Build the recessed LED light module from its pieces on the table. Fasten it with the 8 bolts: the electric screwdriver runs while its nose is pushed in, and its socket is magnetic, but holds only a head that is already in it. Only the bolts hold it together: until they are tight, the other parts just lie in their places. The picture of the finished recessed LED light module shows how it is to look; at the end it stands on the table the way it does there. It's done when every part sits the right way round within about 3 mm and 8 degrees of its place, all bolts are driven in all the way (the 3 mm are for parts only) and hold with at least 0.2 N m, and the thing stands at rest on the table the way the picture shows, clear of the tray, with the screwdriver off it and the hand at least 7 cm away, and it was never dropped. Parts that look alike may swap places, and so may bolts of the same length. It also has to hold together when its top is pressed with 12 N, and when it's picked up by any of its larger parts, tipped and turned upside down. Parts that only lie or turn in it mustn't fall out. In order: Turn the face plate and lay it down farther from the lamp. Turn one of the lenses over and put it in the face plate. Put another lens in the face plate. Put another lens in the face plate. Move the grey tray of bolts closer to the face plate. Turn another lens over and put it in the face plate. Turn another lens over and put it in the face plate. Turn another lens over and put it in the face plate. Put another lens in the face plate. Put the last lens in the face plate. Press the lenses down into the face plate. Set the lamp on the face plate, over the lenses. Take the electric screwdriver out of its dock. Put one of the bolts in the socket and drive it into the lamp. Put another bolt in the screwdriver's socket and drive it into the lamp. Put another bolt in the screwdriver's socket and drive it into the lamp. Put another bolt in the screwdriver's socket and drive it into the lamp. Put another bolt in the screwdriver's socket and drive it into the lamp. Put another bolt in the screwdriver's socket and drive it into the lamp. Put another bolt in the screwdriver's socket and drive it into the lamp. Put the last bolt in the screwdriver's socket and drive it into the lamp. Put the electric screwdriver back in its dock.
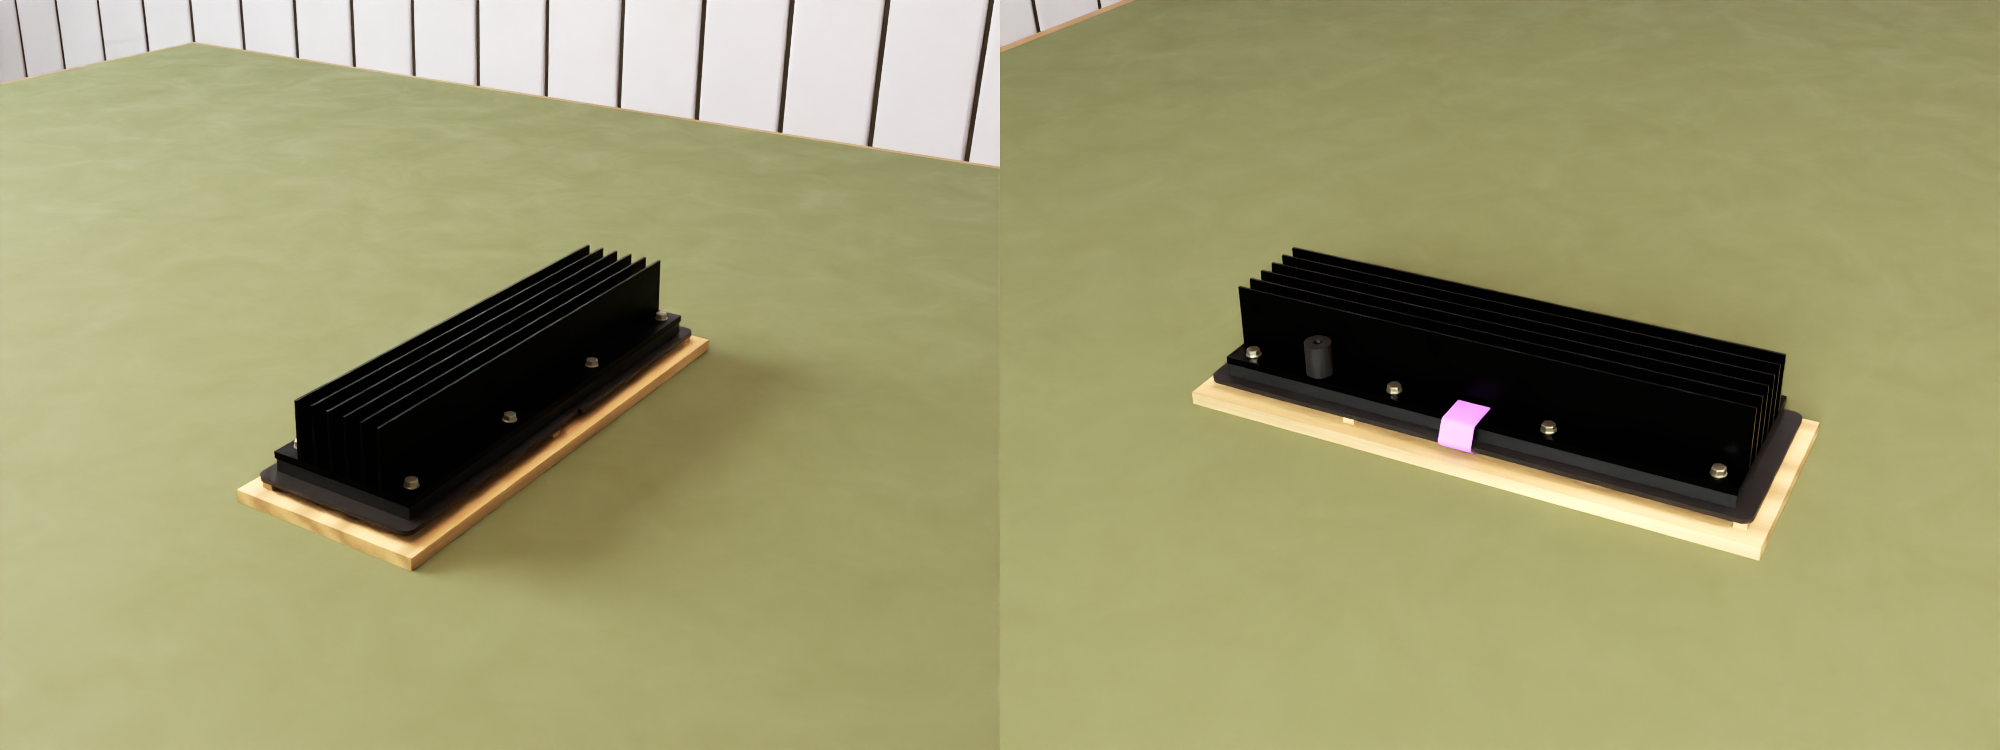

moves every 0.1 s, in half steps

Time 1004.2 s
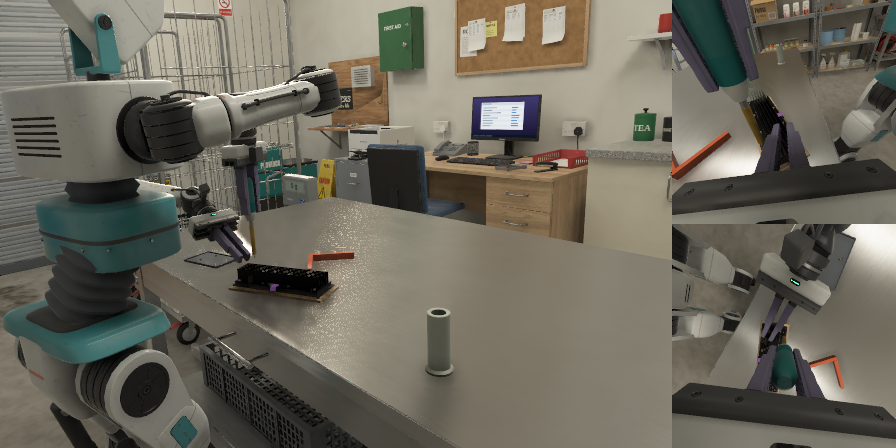C514 R443574575500600500544500590030e493502519 L438601565561547436427500431012e325550609

hold
hold
hold
hold
hold
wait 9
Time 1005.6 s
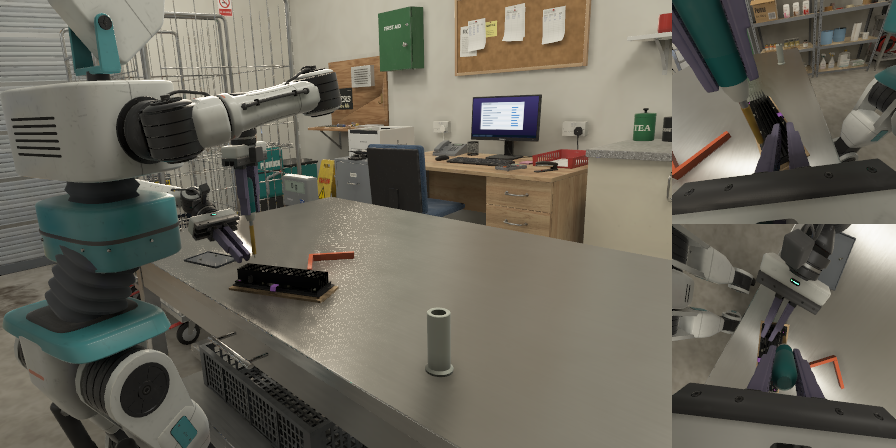C514 R443574575500600500544500590030e493502519 L438601565561547436427500431012e325550609

hold
hold
hold
hold
hold
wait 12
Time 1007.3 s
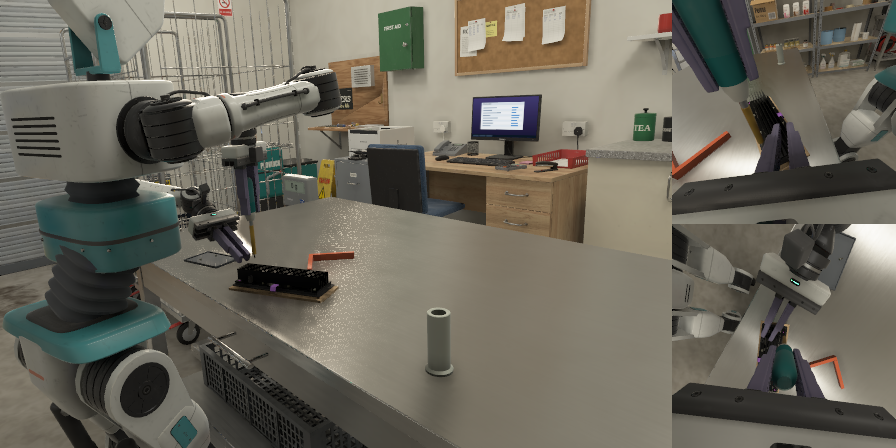C514 R443574575500600500544500590030e493502519 L438601565561547436427500431012e325550609

hold
hold
hold
hold
hold
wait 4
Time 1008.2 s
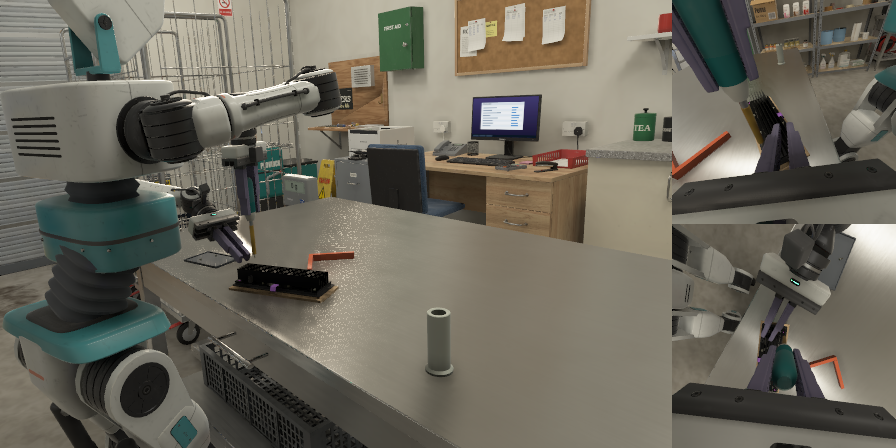C514 R443574575500600500544500590030e493502519 L438601565561547436427500431012e325550609

hold
hold
hold
hold
hold
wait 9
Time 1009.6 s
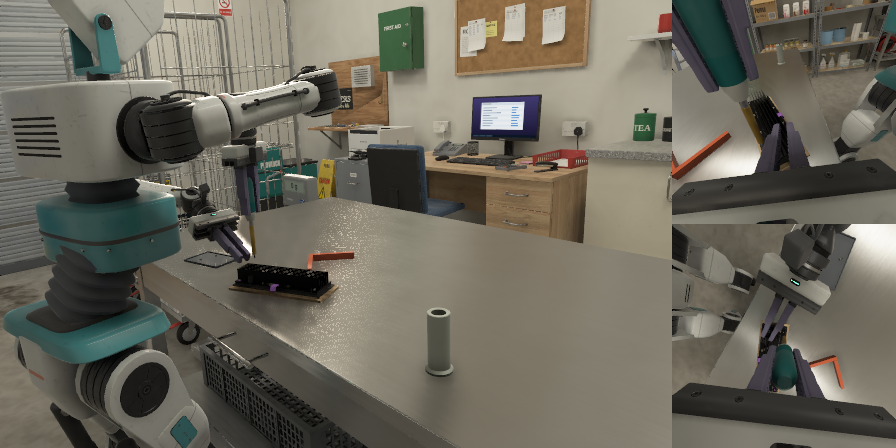C514 R443574575500600500544500590030e493502519 L438601565561547436427500431012e325550609

hold
hold
hold
hold
hold
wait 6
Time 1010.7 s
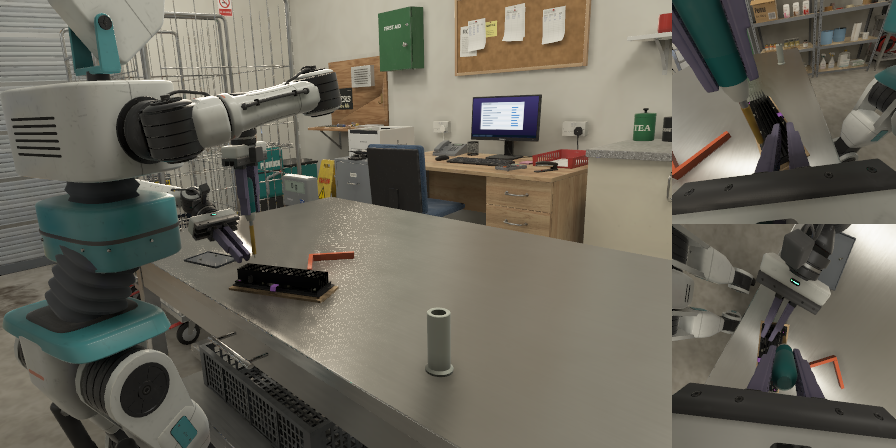C514 R443574575500600500544500590030e493502519 L438601565561547436427500431012e325550609

hold
hold
hold
hold
hold
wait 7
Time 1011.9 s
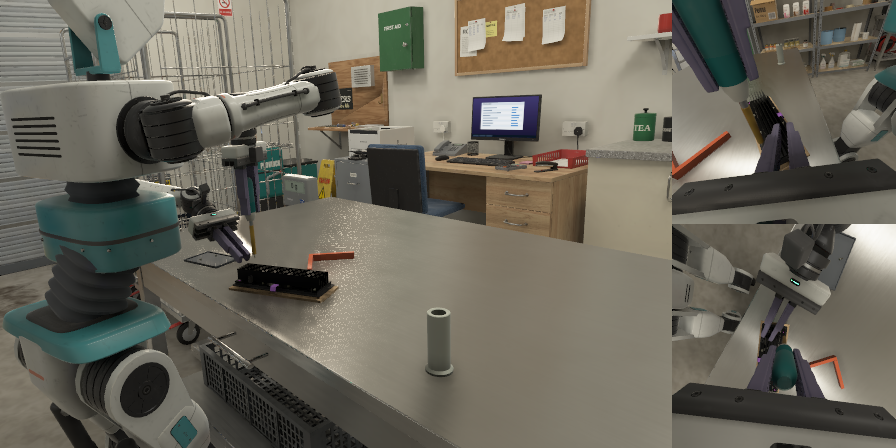C514 R443574575500600500544500590030e493502519 L438601565561547436427500431012e325550609

hold
hold
hold
hold
hold
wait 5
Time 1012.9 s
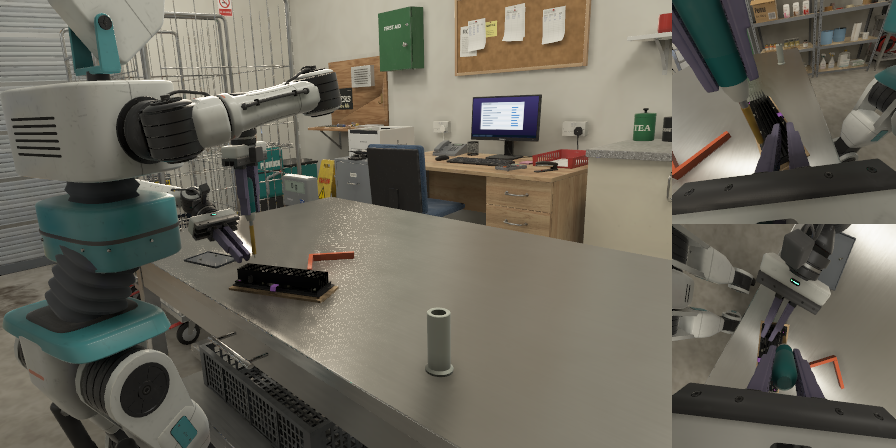C514 R443574575500600500544500590030e493502519 L438601565561547436427500431012e325550609

hold
hold
hold
hold
hold
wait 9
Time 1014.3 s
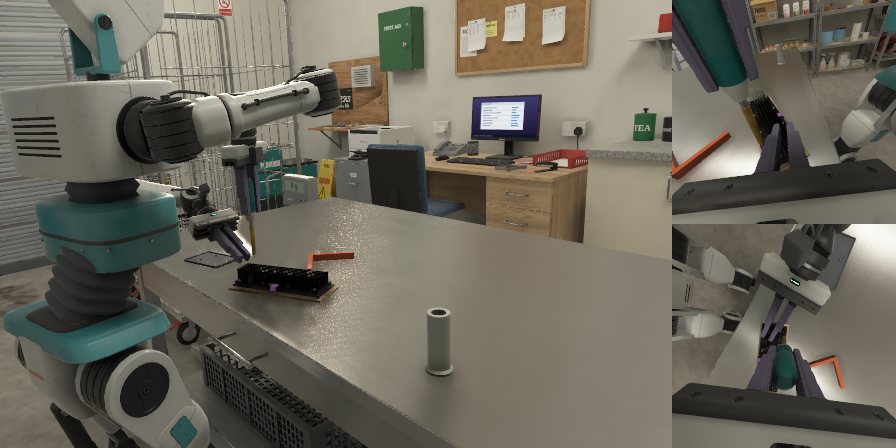C514 R443574575500600500544500590030e493502519 L438601565561547436427500431012e325550609

hold
hold
hold
hold
hold
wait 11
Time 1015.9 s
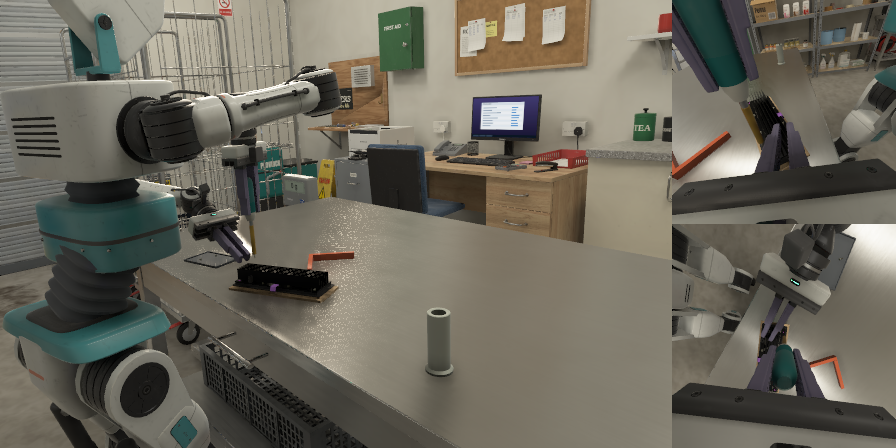C514 R443574575500600500544500590030e493502519 L438601565561547436427500431012e325550609

hold
hold
hold
hold
hold
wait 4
